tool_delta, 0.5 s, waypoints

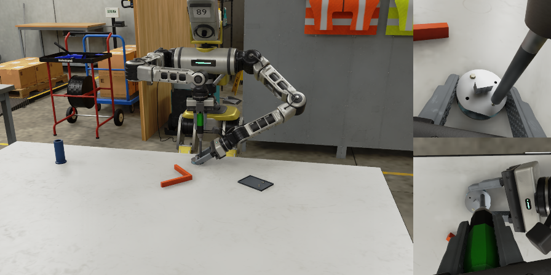R -32 538 1681, -1 100 0, 100 1 -1, 26. L -41 681 1666, -86 50 -4, -4 1 100, 55. Base. Camera 697, 0 33 94, 100 1 0

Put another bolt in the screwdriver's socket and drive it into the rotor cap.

R500501503500500500474 L500500500500500500490 B500500500
